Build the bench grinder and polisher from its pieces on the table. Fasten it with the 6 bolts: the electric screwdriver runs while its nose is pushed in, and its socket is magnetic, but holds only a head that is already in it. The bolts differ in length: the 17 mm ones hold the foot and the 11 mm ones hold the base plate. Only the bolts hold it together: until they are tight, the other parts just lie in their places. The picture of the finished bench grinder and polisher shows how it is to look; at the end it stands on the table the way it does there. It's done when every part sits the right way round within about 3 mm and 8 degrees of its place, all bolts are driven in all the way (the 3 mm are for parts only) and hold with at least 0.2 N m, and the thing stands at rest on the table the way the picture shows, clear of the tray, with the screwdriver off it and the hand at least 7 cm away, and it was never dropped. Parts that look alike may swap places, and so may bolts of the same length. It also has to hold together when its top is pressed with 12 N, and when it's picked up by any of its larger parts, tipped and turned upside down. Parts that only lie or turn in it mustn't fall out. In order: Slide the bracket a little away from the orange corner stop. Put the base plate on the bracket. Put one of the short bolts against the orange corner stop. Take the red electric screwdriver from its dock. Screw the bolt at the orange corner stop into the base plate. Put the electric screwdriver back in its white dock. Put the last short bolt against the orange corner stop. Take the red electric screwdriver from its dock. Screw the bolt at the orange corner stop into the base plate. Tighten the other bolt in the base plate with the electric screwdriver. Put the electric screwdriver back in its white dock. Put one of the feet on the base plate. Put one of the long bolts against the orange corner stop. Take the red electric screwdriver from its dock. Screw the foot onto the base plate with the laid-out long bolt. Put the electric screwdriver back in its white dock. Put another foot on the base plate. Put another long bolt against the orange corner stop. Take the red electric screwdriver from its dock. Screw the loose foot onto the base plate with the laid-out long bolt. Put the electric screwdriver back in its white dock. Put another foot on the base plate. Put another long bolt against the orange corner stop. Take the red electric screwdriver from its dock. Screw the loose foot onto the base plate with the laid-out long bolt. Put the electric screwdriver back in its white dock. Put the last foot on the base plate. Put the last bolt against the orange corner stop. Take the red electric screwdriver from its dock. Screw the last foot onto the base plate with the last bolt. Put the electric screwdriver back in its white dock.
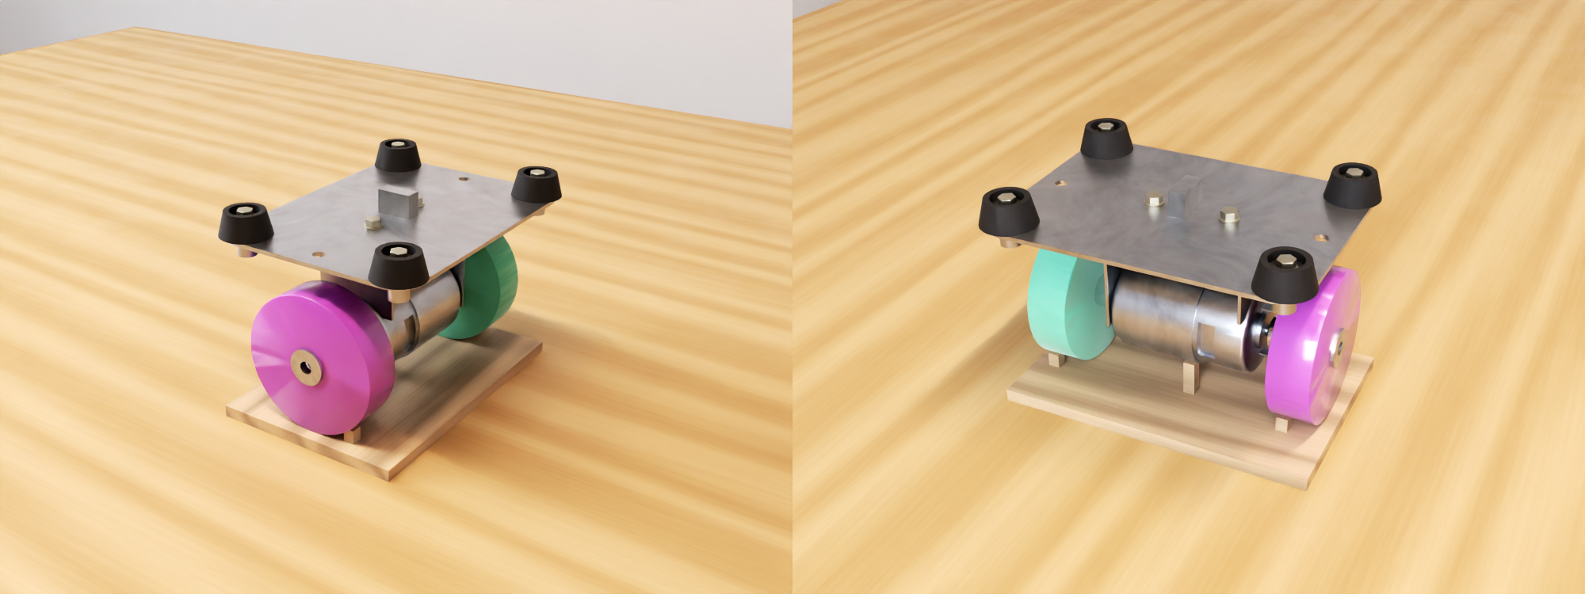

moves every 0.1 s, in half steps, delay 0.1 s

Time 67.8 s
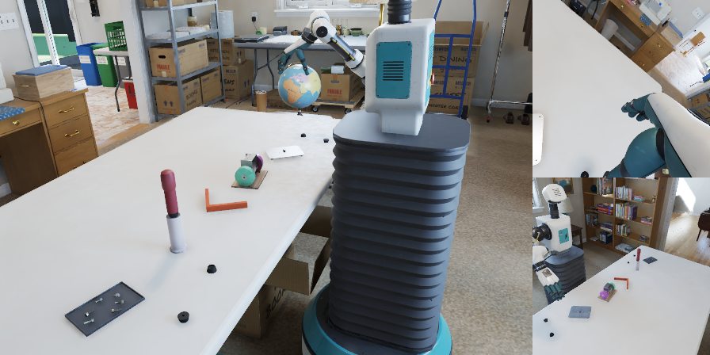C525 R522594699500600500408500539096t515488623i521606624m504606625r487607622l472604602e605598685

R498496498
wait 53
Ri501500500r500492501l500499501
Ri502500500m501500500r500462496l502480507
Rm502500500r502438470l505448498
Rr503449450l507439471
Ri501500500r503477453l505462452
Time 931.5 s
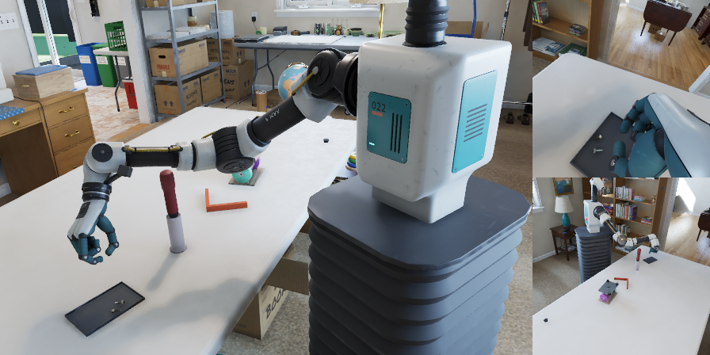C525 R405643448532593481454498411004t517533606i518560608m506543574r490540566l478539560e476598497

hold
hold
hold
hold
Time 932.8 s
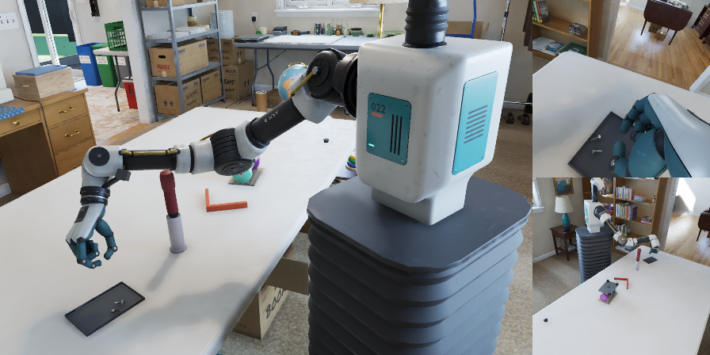C525 R403647447532593481454498411004t517533606i518560608m506543574r490540566l478539560e475599494

R499552496
R503554495502500500500
R503540495
R505528495
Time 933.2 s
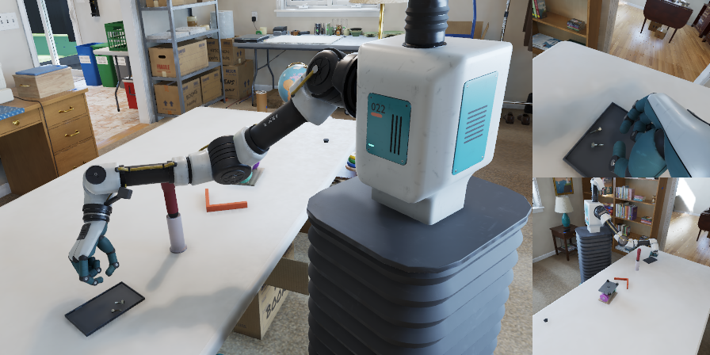C525 R403658446532593481454498411004t517533606i518560608m506543574r490540566l478539560e475601488

R507512497
R504502499
hold
hold
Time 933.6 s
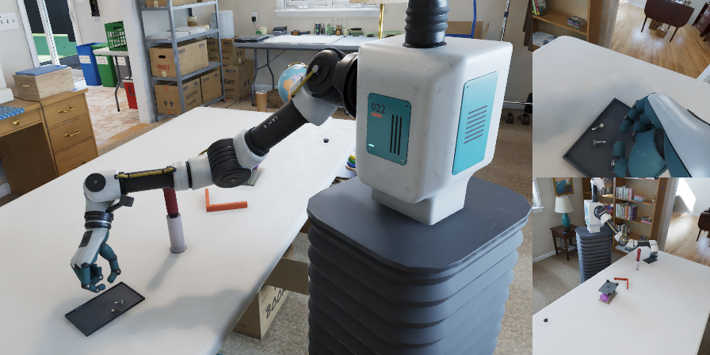C525 R403660446532593482454498411004t517533606i518560608m506543574r490540566l478539560e475602487

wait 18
R507498497
R511504496500502500500
R518512491500504500500
R527522487500508500500
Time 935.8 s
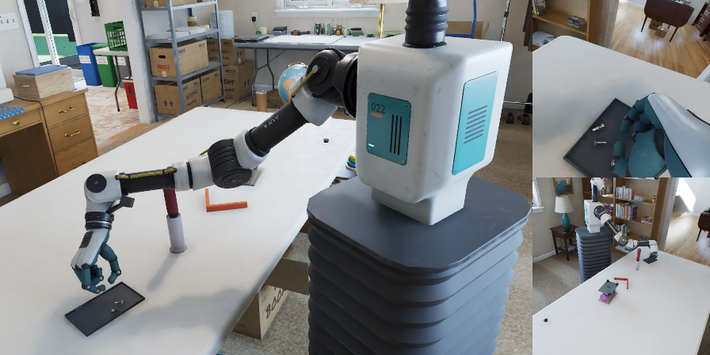C525 R404661445532593481453498412004t517533606i518560608m506543574r490540566l478539560e476603488

R529526486500508500500
R525526489500506500500
R514518493500504500500
R509514496
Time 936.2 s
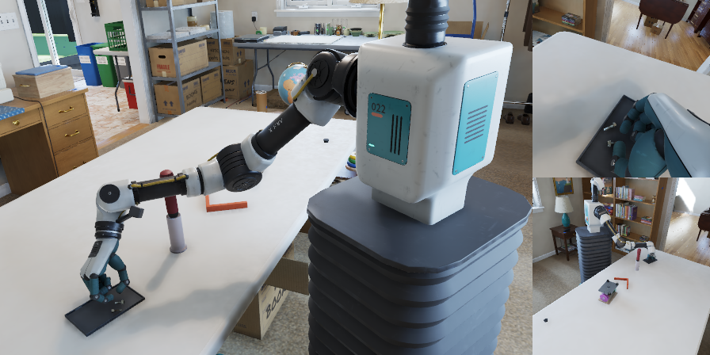C525 R409667443531593480449498414004t517533606i518560608m506543574r490540566l478539560e481607490

R504506499
hold
hold
hold
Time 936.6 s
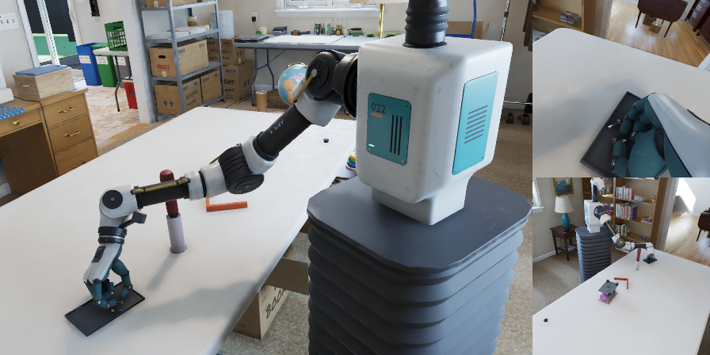C525 R409669443531593480449498414004t517533606i518560608m506543574r490540566l478539560e481608489

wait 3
R502500500
R502504500
R502504498
R502502498
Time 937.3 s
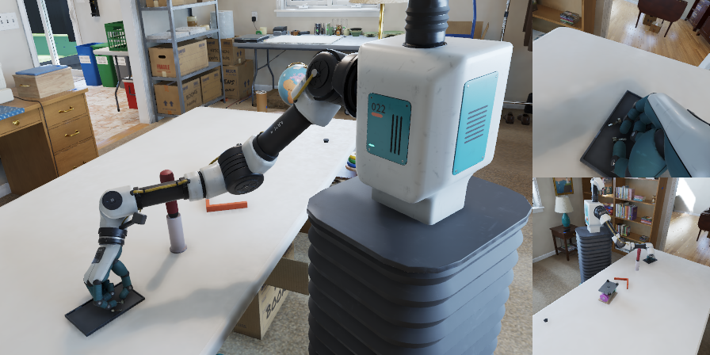C525 R409670443531593480449499414004t517533606i518560608m506543574r490540566l478539560e481608488

R502502498
R502504500
R502504500
R504496499
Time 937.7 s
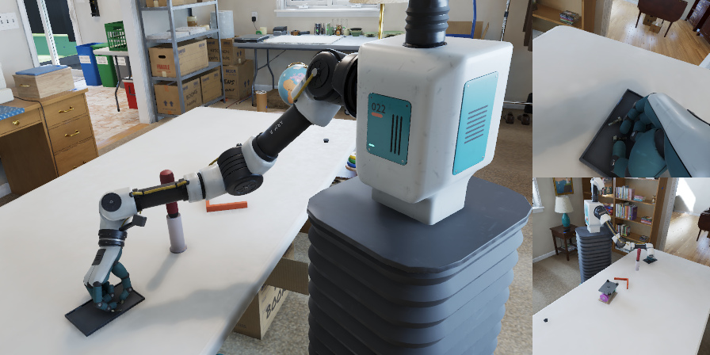C525 R409671443531593480449498414004t518533606i518560608m506543574r490540566l478539560e481608488

hold
hold
R502496500
Rt500501500
hold
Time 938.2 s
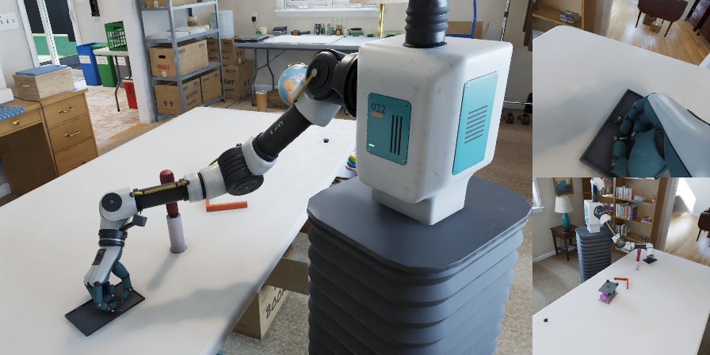C525 R409671443531593480449499414004t518533606i518560608m506543574r490540566l478539560e481608488

hold
hold
R502498498
R502502498t499504501i500495500
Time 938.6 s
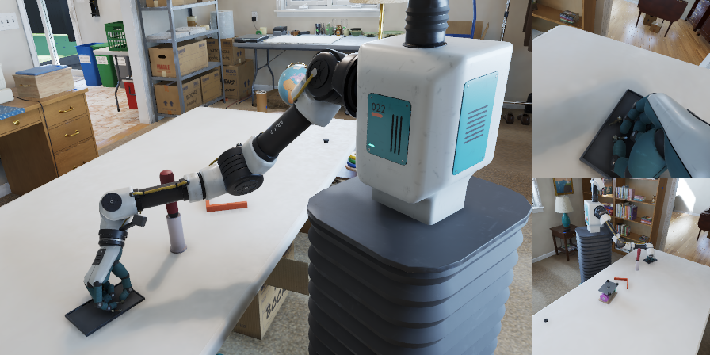C525 R409671443531593480449498414003t518534606i518560608m506543574r490540566l478539560e481608488

hold
Rt500503500i501495500
Ri501495499
Rt500501500i501495499
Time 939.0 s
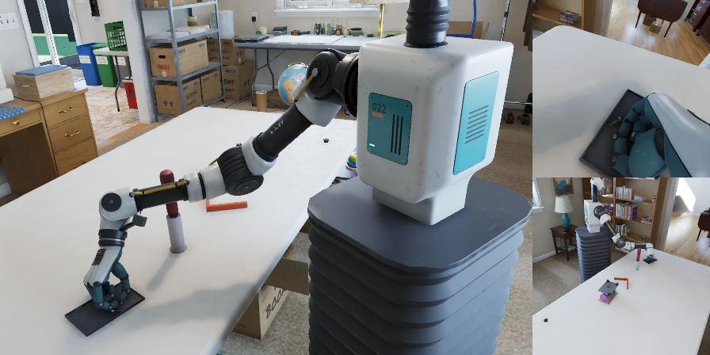C525 R409671443531593480449498414000t518538606i519554608m506543574r490540566l478539560e481608488

Rt499502501
Rt499498500i499500500
Rt500500499i500499499r500500499l501500499
Rt500501498i500497498m500500497r500500497l501500497
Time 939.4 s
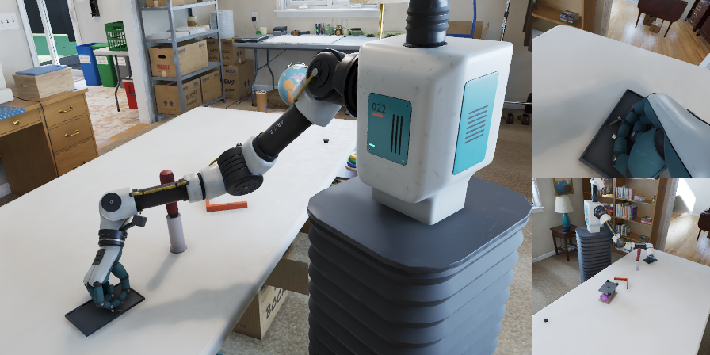C525 R409671443531593480449498414000t518538605i519553607m506543574r490540566l479539559e481608487

Rt500502499
R504498501m500500497r500500497l500500497
R504492501m500500497r500500497
R504484501t500503499m500500497l500501498
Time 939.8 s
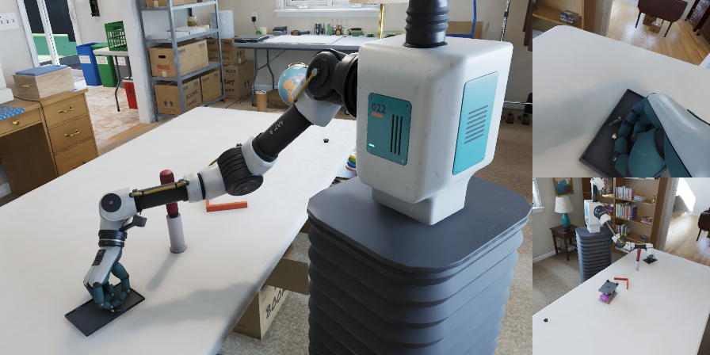C525 R409671443531593480449499414000t518538605i519552607m506543570r490540562l479539556e481608488

R504478499t500504499i501496499m500500497r500501497l501501498
R502476498i501496498m500500497l501501498
R502478498m500500497r500501497l500501498
R502480500t500505498i500495497m500500497l500501498
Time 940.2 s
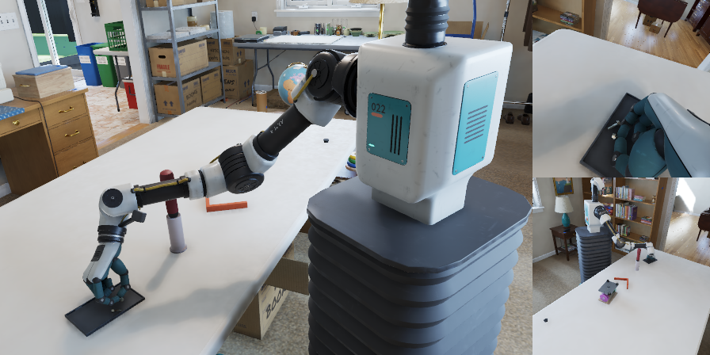C525 R409667443531593480449499414000t518538606i520552608m506543566r490541559l479540553e481607490

R504486501m500501498r500501498
Rl500501499
Ri501495497m500501499r500501499
hold
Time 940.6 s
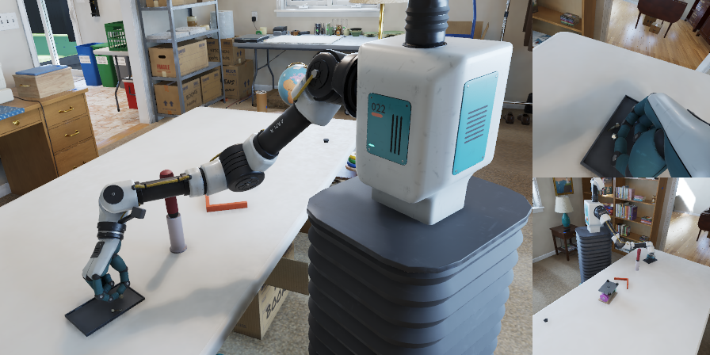C525 R409666443531593480449499414000t518538606i519552608m506545563r490542557l478542551e482607491

Rr499501499
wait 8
Rt501505498
hold
hold
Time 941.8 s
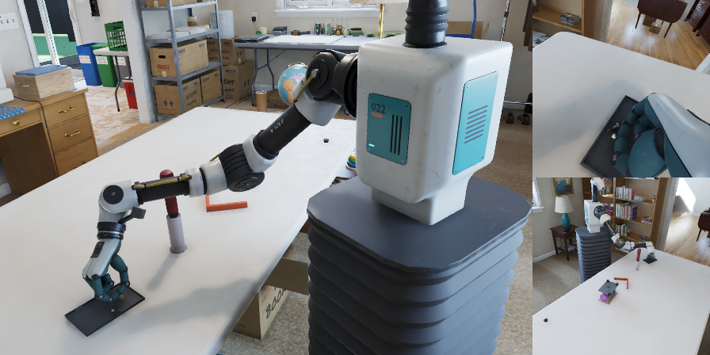C525 R409666443531593480449498414000t518538606i519552608m506545563r489543556l478542551e482607491

hold
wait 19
R500488500500498502500
R498476502499496504500
R491458502498492508500
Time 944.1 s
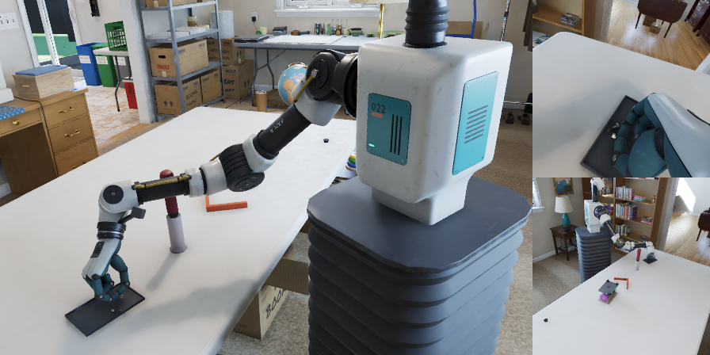C525 R409665443531593480449498414000t518538606i519552608m506545563r489543556l478542551e481606492

R487440505498488512500
R482420509497482516500
R483406511496478518500
R487396512496474522500
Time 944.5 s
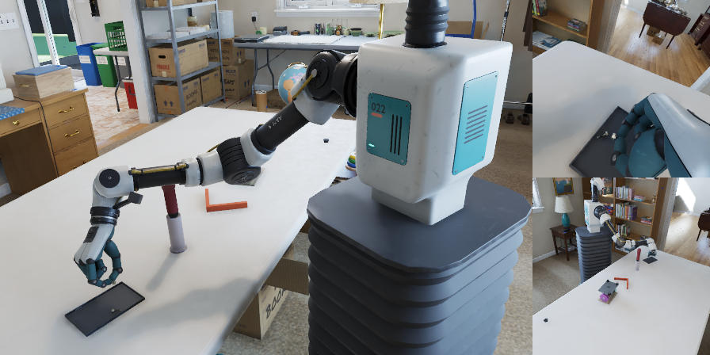C525 R405652444524595481459492409000t518538606i519552608m506545563r489543556l478542551e478601496

R493396515498470522500
R500398518500468520500
R506400520500468518500
R516404522500466518500
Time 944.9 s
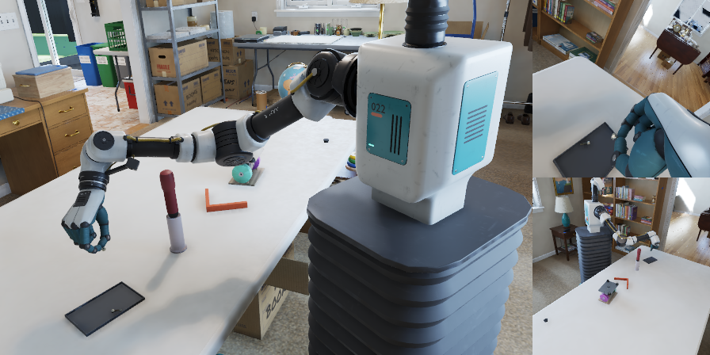C525 R403631448512598484481487403000t518538606i519552608m506545563r489543556l478542551e475591504

R523408525503466517500
R531416527505466513500
R535422528506464511500
R539430528506464509500
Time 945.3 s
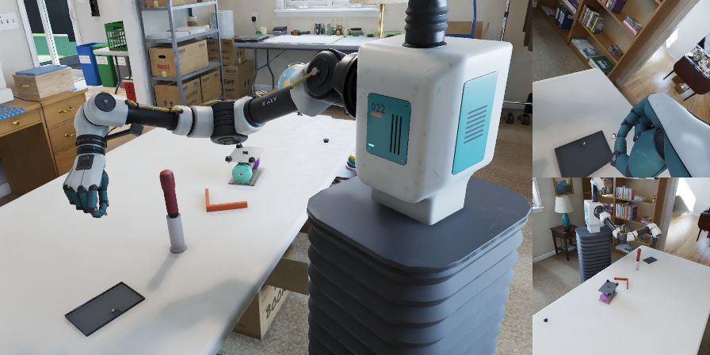C525 R408613453504599489508489401000t518538606i519552608m506545563r489543556l478542551e473580512

R543436529509466508500
R546444526509468506500
R542454523507472504500
R533470519506480501500
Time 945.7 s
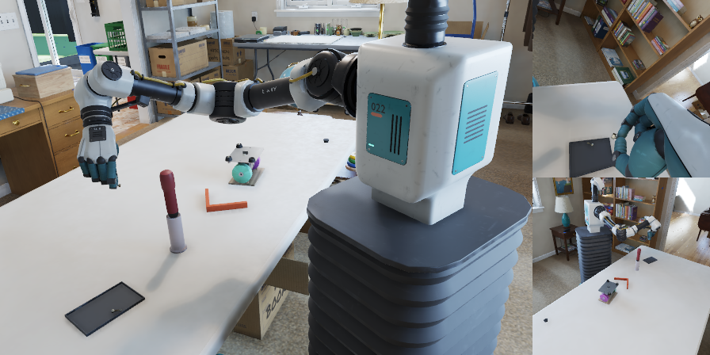C525 R416600459500600495532496405000t518538606i519552608m506545563r489543556l478542551e474569518

R522480513504486499500
R513488507
hold
R502496498500500500500
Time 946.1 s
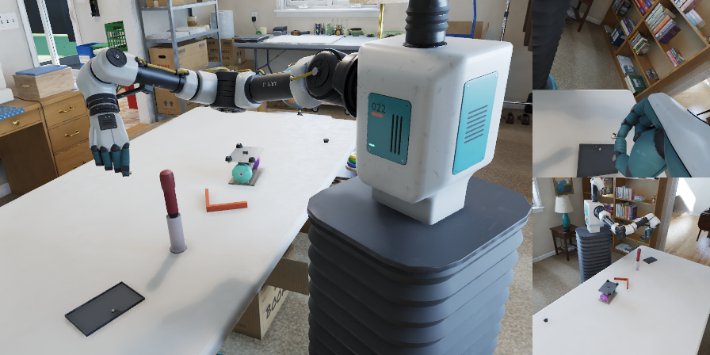C525 R420597462500600498540498408000t518538606i519552608m506545563r489543556l478542551e475566520

hold
hold
hold
B499499500
B495498500
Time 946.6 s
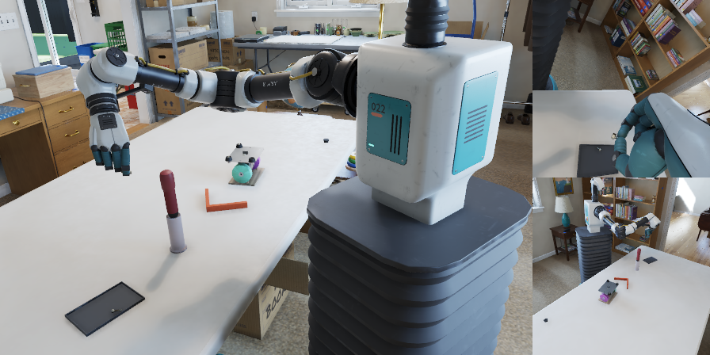C525 R420597462500600498540498408000t518538606i519552608m506545563r489543556l478542551e475567520

B489496500
B484493500
B479491500
B474489500
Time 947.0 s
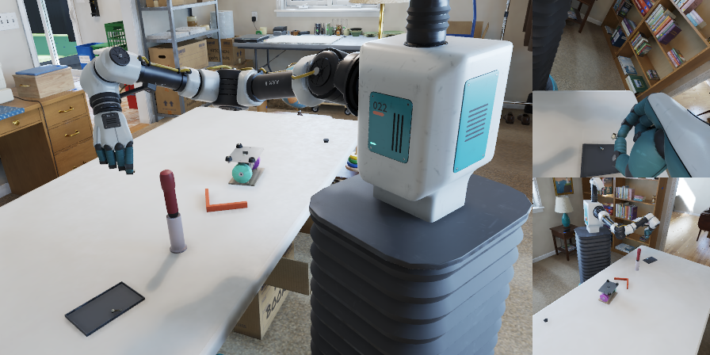C525 R422597467500600498540498408000t518538606i519552608m506545563r489543556l478542551e478566526

B470487500
B466486501
B462485501
B458483500
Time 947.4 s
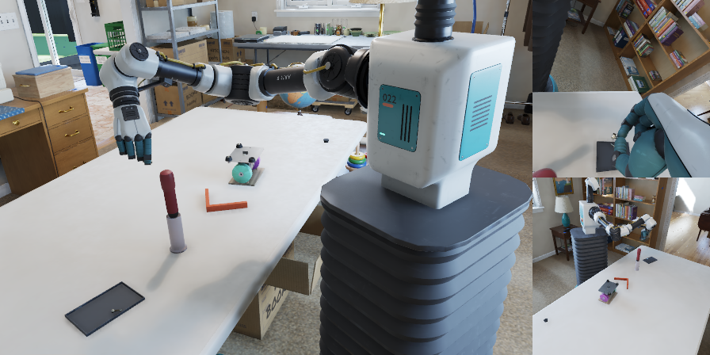C525 R430597479501600498540498409000t518538606i519552608m506545563r489543556l478542551e486566539

B456481500
B454480500
B452480500
B451479501
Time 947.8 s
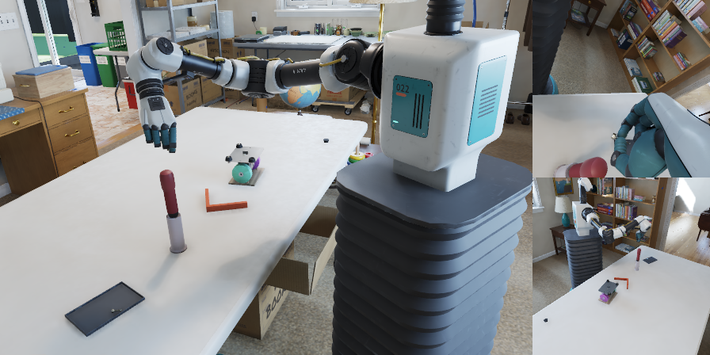C525 R440597498500600498540498409000t518538606i519552608m506545563r489543556l478542551e497567558

B451479501
B450479500
B449479500
B451479500
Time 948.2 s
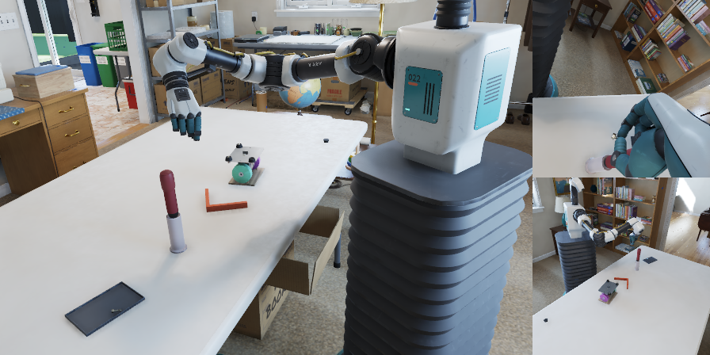C525 R452597518500600498540498409000t518538606i519552608m506545563r489543556l478542551e509567578

B453480500
B455481501
B457482501
B461484500
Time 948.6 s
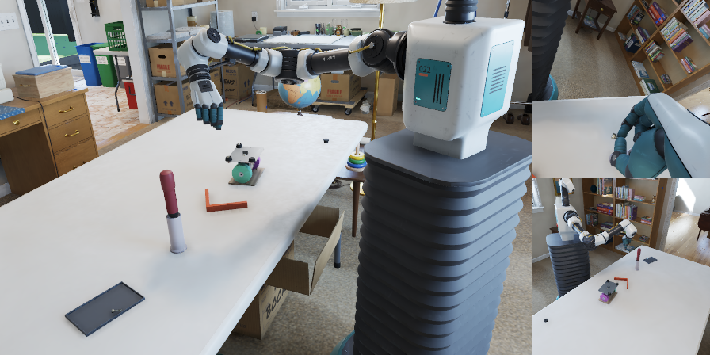C525 R463597537500600497541497409000t518538606i519552608m506545563r489543556l478542551e519567596

B464485500
B468487500
B473489500
B478490500
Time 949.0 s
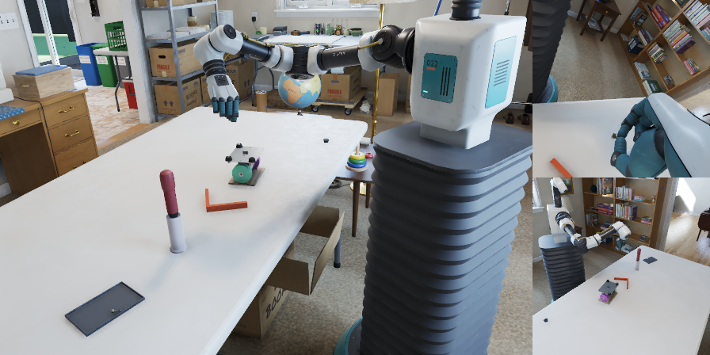C525 R472597551500600497541498409000t518538606i519552608m506545563r489543556l478542551e527567610

B483492500
B488495500
B493497501
hold
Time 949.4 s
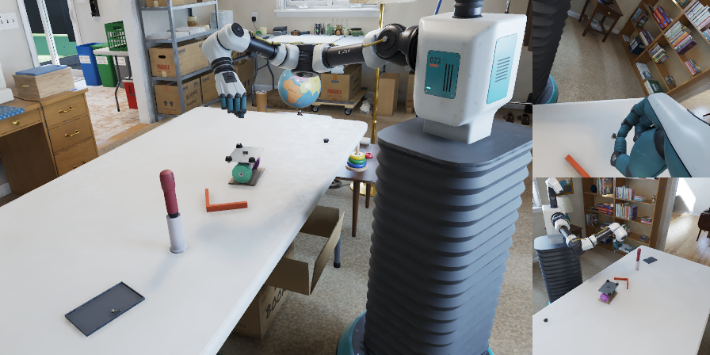C525 R475597557500600497541497409000t518538606i519552608m506545563r489543556l478542551e530567615

hold
hold
hold
hold
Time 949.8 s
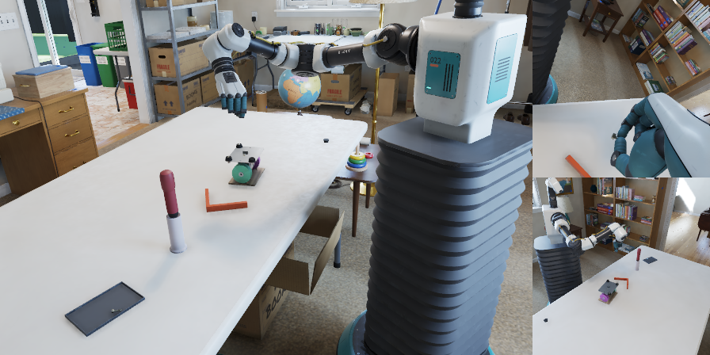C525 R475597557500600498541498409000t518538606i519552608m506545563r489543556l478542551e530567615

hold
hold
hold
hold
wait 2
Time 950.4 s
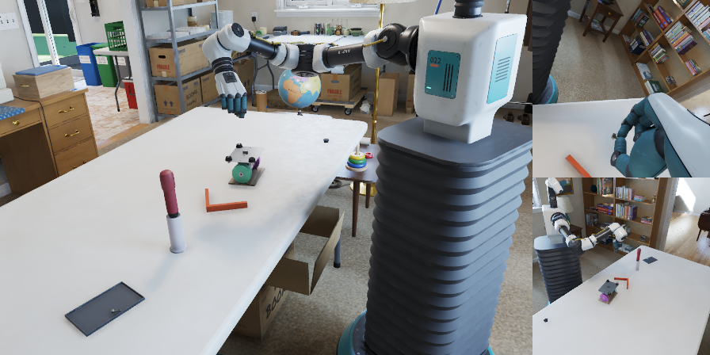C525 R475597557500600498541498409000t518538606i519552608m506545563r489543556l478542551e530567615

hold
R500504498
R496516497
R493534496498500502500
R490550498
R488570498498502502500
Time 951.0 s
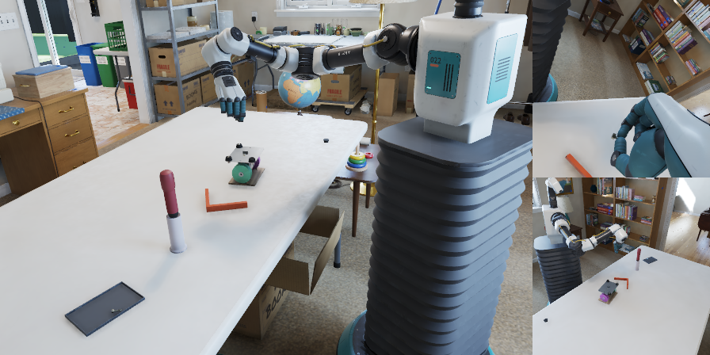C525 R473603557500600497541497409000t518538606i519552608m506545563r489543556l478542551e530571613

R489586496
R495594497
R498598498
R504600501
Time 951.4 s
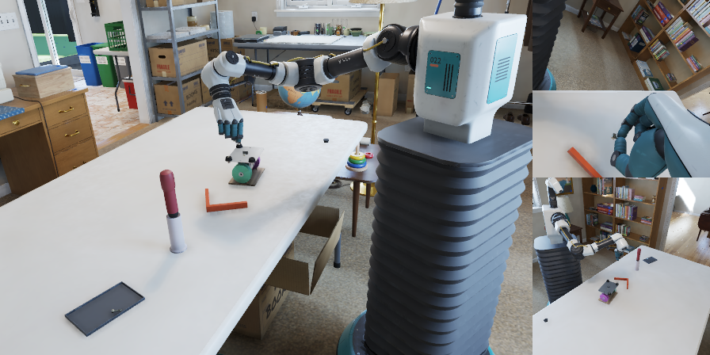C525 R471621556500600496540496408000t518538606i519552608m506545563r489543556l478542551e531582609

R510600502
R516598503502500500500
R520594504
R522586504504500501500
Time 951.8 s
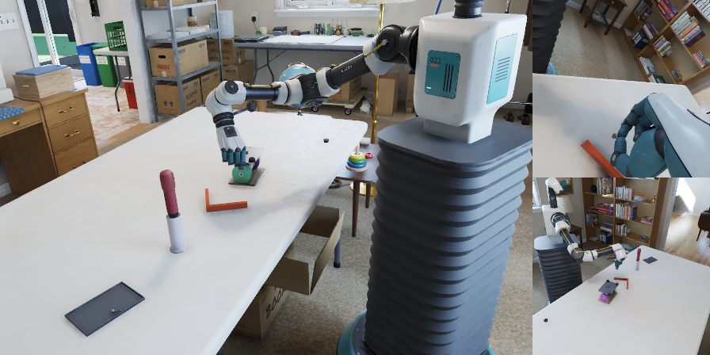C525 R473643557500600496540496408000t518538606i519552608m506545563r489543556l478542551e536593605

R520572502504498501500
R518552502
R514532501
R508516502502500500500
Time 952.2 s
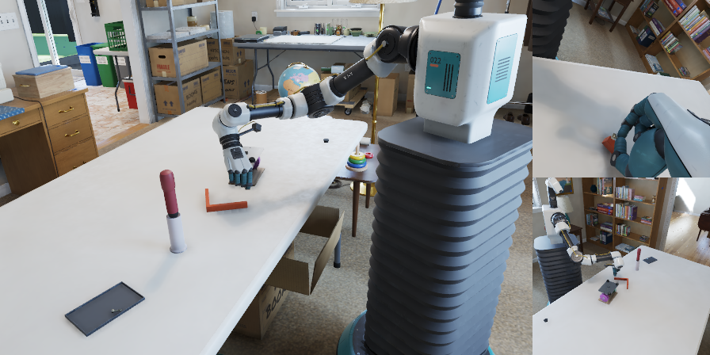C525 R477658558500600498541498409000t518538606i519552608m506545563r489543556l478542551e539599602

hold
R502498498
hold
hold
hold
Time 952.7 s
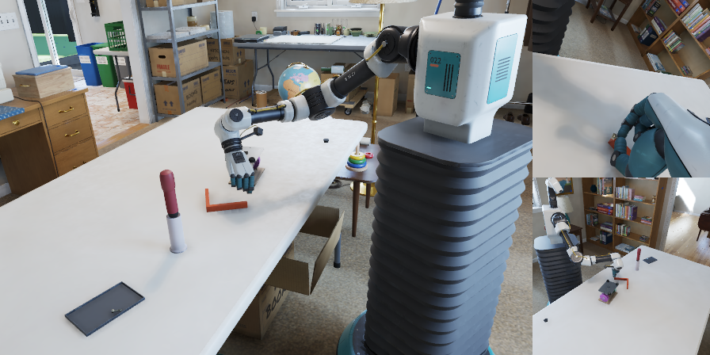C525 R477659558500600499541499409000t518538606i519552608m506545563r489543556l478542551e539599602

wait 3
R504498501
R506506501
R510514502
R516526501
R516532501
